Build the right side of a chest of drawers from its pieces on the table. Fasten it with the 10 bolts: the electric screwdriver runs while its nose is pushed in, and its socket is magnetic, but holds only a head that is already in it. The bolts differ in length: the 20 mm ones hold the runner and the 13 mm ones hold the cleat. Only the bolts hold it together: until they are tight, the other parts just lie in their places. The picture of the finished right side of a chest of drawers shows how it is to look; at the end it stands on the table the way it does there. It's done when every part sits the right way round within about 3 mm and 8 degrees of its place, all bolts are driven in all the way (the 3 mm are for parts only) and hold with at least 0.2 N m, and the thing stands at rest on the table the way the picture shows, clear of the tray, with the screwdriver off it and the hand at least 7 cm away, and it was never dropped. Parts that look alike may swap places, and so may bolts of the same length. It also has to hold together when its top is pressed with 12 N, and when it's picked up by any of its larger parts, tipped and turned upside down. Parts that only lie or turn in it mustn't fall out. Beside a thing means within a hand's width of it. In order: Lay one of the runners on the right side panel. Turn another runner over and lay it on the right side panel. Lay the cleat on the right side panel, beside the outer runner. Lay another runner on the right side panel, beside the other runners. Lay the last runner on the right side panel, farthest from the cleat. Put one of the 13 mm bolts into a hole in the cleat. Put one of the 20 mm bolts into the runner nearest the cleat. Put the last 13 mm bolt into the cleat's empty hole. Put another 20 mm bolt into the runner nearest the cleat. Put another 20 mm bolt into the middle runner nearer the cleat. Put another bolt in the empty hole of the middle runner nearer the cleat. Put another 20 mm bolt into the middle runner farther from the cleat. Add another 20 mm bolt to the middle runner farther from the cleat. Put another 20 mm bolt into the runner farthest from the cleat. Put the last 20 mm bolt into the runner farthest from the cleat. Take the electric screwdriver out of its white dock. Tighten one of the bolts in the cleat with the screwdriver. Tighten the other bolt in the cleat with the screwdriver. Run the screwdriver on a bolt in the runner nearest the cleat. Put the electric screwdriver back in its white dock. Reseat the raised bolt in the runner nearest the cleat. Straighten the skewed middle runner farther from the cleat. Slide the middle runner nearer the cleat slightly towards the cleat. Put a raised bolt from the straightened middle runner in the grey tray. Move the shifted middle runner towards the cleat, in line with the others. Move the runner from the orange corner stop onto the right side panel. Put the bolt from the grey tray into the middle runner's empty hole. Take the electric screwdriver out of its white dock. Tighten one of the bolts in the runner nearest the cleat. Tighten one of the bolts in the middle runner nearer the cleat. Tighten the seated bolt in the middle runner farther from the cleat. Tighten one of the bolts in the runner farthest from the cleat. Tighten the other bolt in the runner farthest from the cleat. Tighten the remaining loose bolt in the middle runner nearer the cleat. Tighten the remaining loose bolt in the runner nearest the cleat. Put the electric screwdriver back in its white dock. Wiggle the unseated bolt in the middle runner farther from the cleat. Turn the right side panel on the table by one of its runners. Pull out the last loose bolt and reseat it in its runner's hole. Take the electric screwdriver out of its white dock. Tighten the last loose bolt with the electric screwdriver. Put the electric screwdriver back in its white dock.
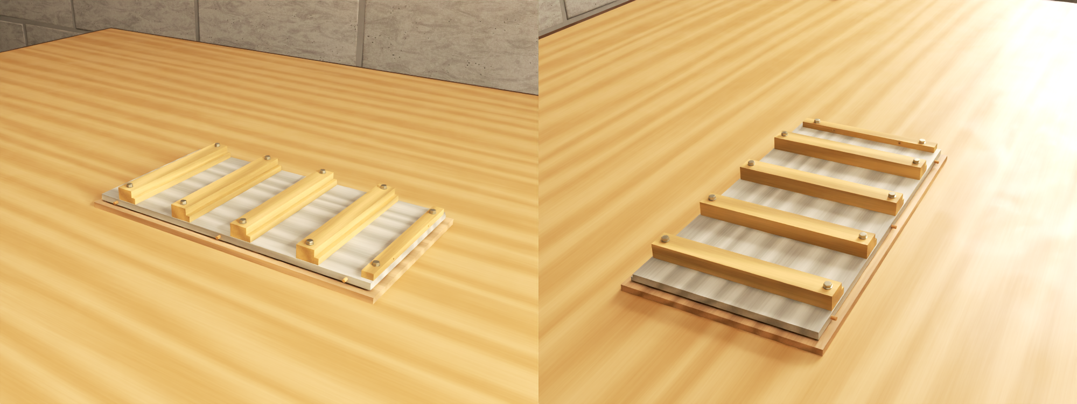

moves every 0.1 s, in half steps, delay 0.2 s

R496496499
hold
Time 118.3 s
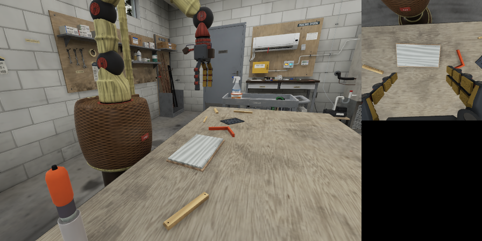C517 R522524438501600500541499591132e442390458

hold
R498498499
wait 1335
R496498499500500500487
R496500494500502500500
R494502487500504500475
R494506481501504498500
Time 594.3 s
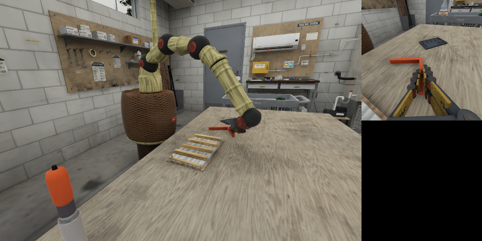C517 R572589479501551586600498499006e521477468

hold
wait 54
R499498502
R500492504
R497484501496500500500
R494474498492502499500
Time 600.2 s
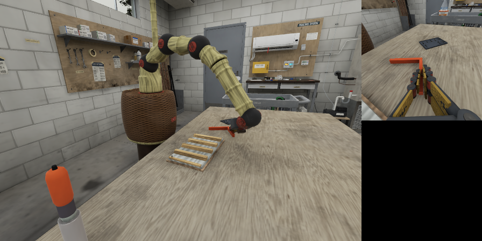C517 R573589479501551586600498500006e520477468

R482466491483502500500
R472464483470502499500
R463464473457504501500
R453466467447504503500
R448470463441506503500
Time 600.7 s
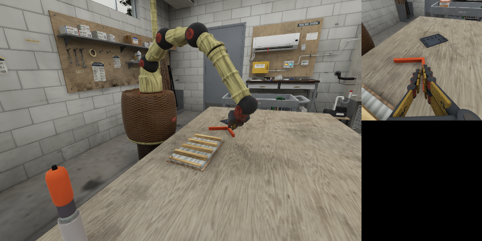C517 R569583476503564576600498498006e517463470

R446474462438506504500
R443476459442508506500
R438478455448512506500
R427482451457518507500
R418488445465524508500
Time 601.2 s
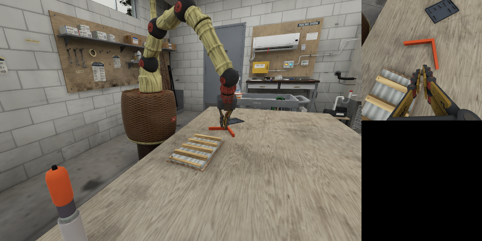C517 R554577466505594534600498491006e505431484

R413492441470528510500
R410494438475530510500
R408494437477532510500
R408496439476532512500
R409498442475530514500
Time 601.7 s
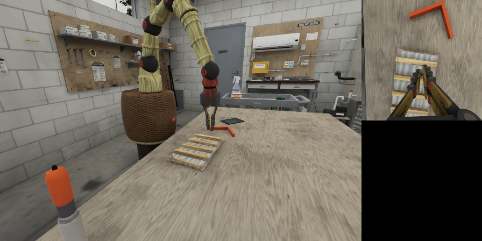C517 R532575450503600506595499467006e492419488

R411500441475528516500
R409504442473524520500
R408504444470518523500
R413506448469514525500
R426510453472512522500
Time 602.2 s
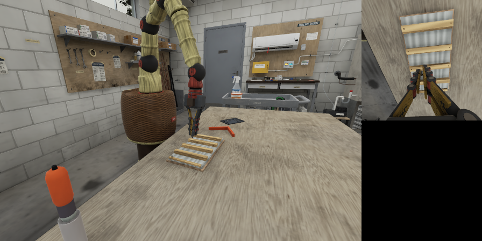C517 R508576434490598485584500445006e484417487

R444516462478508517500
R464520476486504514500
R481518488492502510500
R493514495
R498506499
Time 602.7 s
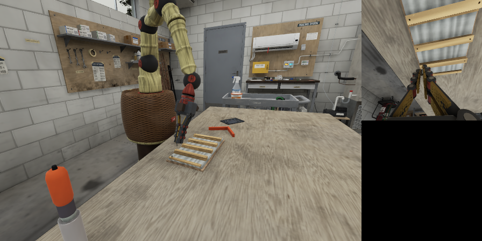C517 R493581424473591469579503439006e482426487

hold
R499498504
hold
hold
hold
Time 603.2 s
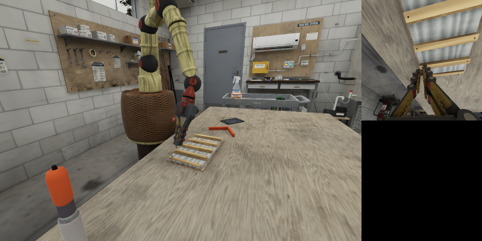C517 R492582424472591469579503439006e482427486

hold
hold
hold
hold
hold
hold
hold
hold
hold
hold
hold
hold
hold
hold
hold
hold
hold
hold
hold
hold
hold
hold
hold
R499496502
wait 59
R499498502
R499500502498500499500
R501502503
R501504503
R499504502
hold
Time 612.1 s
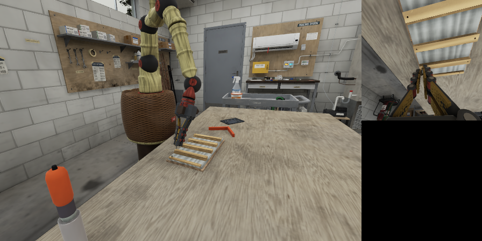C517 R493583424473591468579502439006e482428486

R499498502
R500500504
hold
R499498504
hold
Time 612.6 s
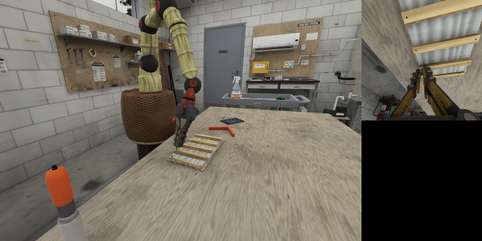C517 R493584424473591468579502439006e483429486

R497498501
hold
R501498503
R500498504
R497498503
R497498501
R500496500
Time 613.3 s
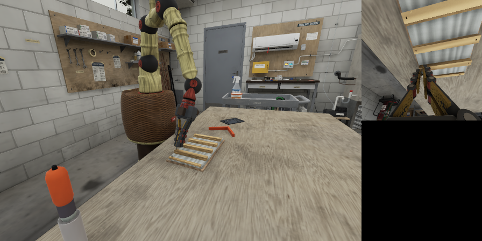C517 R493584424472591468579502439006e483429486

R501496503
hold
hold
R497496501
hold
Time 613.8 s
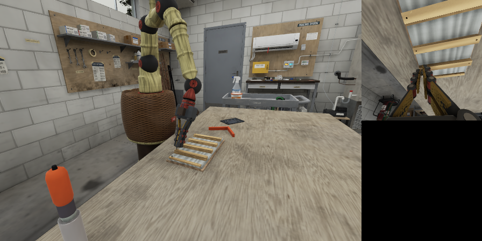C517 R493585424472591468579502439006e483429486

R499498502
hold
R499500502
hold
hold
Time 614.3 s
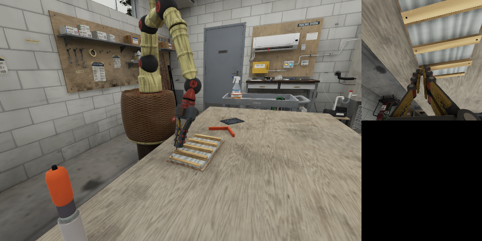C517 R493585424473591468579502439006e483429486

hold
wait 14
R499498504
R499500504
R499502502
R499504502
